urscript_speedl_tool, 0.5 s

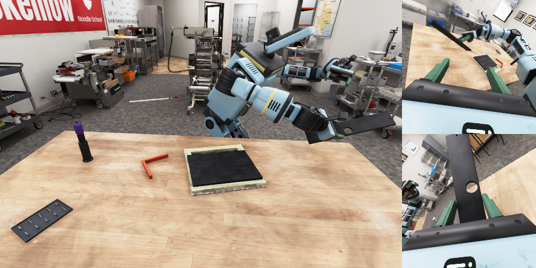R 546 362 731, 86 37 36, 10 57 -82, 59. L 702 249 1059, -56 24 -79, -83 -20 52, 87. Base. Camera 594, 0 47 88, 100 -1 0

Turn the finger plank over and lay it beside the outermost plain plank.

speedl(in_tool([0.013, -0.195, 0.114, 0.60, 0.37, -0.03]), a=5) # right
rq_move(164) # right
speedl(in_tool([0.017, -0.025, 0.017, -0.13, 0.40, -0.56]), a=5) # left
rq_move(53) # left
set_base([0.000, 0.000, 0.000])
